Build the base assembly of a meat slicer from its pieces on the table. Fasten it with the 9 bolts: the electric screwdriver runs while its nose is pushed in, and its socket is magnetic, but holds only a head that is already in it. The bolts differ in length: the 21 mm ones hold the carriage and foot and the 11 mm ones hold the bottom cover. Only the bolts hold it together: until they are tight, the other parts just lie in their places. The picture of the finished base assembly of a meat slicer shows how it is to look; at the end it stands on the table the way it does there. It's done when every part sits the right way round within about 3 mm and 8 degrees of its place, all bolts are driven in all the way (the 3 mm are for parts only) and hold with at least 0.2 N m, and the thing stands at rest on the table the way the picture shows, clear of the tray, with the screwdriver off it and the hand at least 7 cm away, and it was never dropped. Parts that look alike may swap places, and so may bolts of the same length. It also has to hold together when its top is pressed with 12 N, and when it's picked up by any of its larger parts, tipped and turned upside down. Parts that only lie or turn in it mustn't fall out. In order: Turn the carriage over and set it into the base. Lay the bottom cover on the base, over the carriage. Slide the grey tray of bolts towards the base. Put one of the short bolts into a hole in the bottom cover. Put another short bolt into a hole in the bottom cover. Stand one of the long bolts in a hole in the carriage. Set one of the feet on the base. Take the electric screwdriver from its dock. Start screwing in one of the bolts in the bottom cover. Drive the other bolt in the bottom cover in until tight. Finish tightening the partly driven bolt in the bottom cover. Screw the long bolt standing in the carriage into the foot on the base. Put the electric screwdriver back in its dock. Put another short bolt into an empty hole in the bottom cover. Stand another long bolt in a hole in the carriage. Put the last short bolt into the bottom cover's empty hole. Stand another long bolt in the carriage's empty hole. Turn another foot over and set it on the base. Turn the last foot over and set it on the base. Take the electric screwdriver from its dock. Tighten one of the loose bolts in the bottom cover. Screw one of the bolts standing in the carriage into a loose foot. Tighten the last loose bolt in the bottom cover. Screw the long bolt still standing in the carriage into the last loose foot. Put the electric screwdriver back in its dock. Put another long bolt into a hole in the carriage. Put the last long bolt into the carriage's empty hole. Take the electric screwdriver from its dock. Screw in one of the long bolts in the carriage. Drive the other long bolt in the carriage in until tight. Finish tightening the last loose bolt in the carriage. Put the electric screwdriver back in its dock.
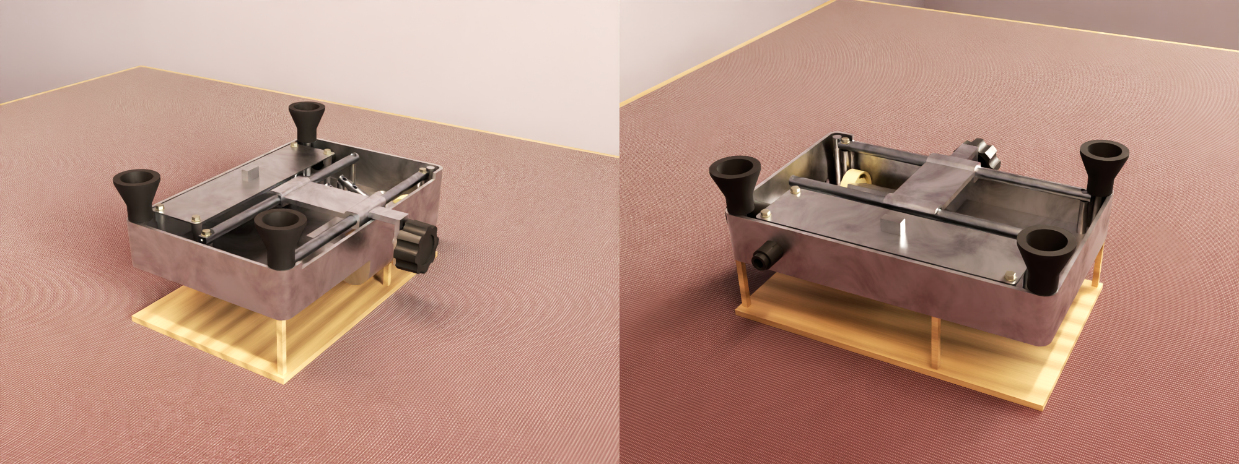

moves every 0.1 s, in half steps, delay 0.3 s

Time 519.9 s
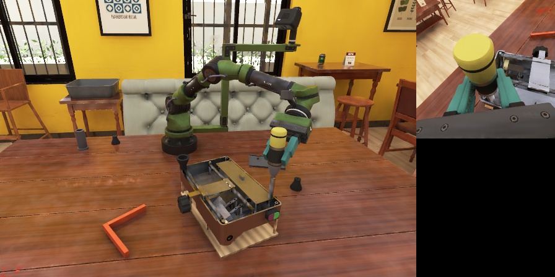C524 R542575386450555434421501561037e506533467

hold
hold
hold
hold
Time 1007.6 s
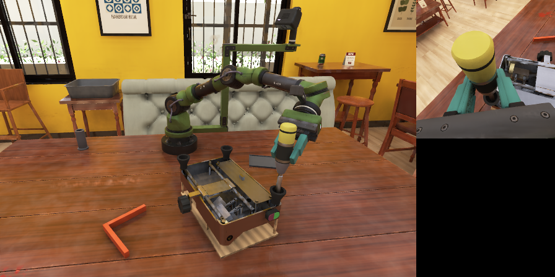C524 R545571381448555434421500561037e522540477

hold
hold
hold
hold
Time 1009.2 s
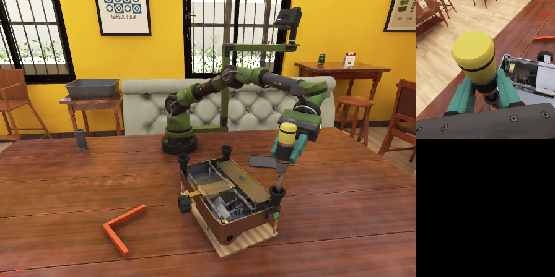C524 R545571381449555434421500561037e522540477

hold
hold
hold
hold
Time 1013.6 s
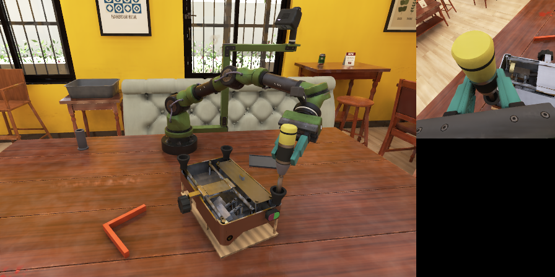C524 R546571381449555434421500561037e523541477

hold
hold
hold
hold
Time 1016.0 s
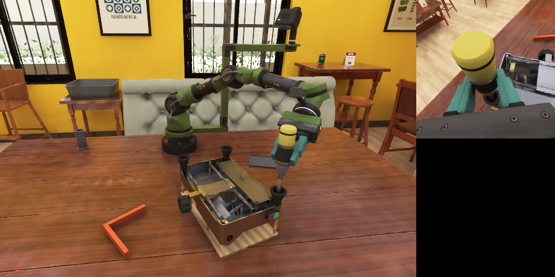C524 R545572381449555434421500561037e522540477

hold
hold
hold
hold
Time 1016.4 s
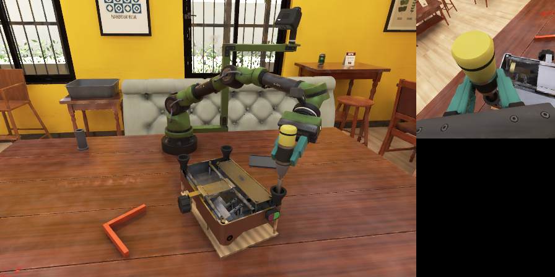C524 R545572381449555434420500561037e522540477

hold
hold
hold
hold
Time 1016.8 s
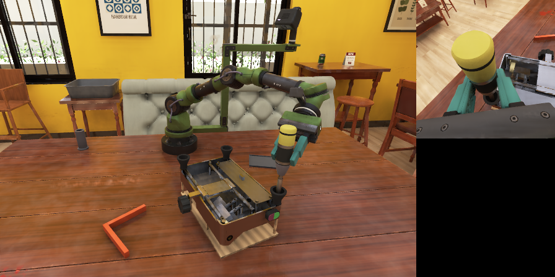C524 R545572381449555434421500561037e522540477

hold
hold
hold
hold
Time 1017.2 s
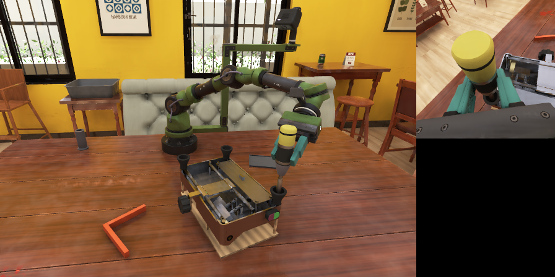C524 R545572381449555434421500561037e522540477

hold
hold
hold
hold
hold
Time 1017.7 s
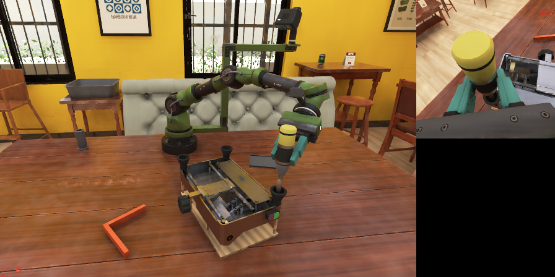C524 R545572381449555434421500561037e522541477

hold
hold
hold
hold
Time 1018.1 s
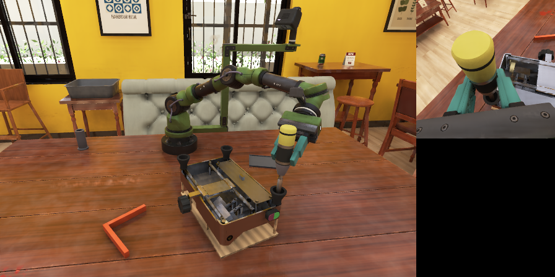C524 R545572381449555434421500561037e522540477

hold
hold
hold
hold
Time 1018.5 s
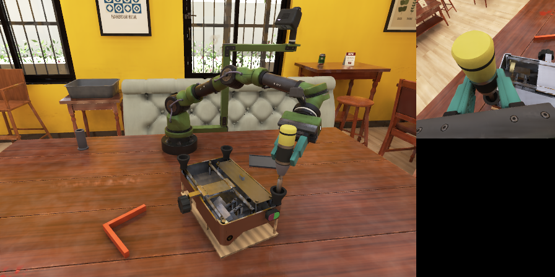C524 R545572381449555434421500561037e522540477

hold
hold
hold
hold
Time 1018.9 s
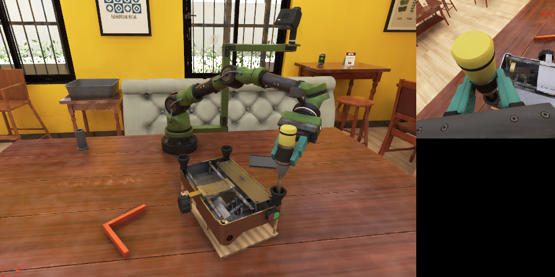C524 R545572381449555434421500561037e522540477

hold
R502506502
R502508502
hold
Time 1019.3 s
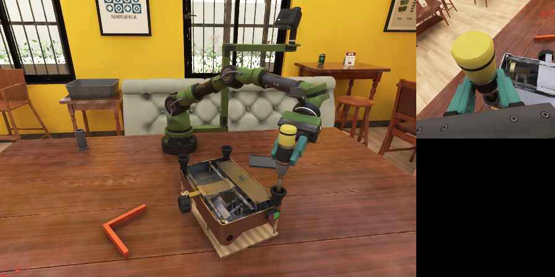C524 R545572381449555434421500561037e522540477

R500508502
hold
hold
R502508500
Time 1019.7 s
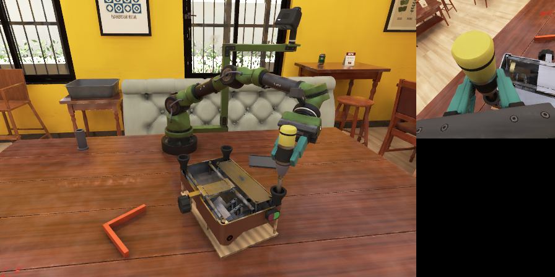C524 R545572381449555434421500561037e522540477

hold
hold
R500508500
hold
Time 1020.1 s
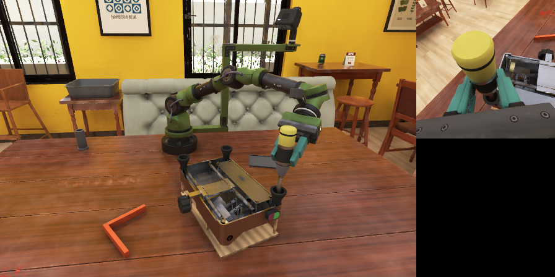C524 R545572381449555434421500561037e523541477

hold
hold
hold
hold
hold
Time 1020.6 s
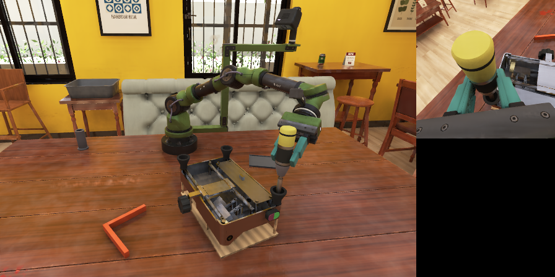C524 R545572381449555434421500561037e522541477

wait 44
R502506500
R500502500
R500500500
hold
R500506500
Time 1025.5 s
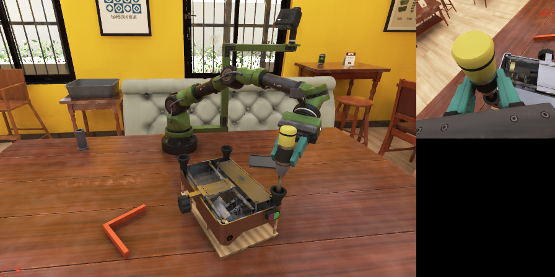C524 R545572381449555434421500561037e523541477

R500508500
R500510500
R500512502
hold
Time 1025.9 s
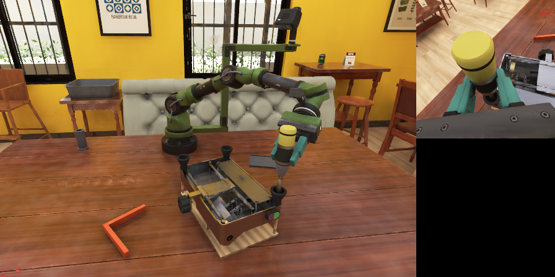C524 R545572381449555434421500561037e522540477

hold
R500510500
hold
hold
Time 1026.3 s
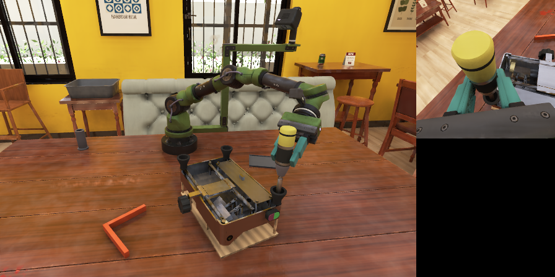C524 R545572381449555434421500561037e522540477

hold
hold
hold
hold
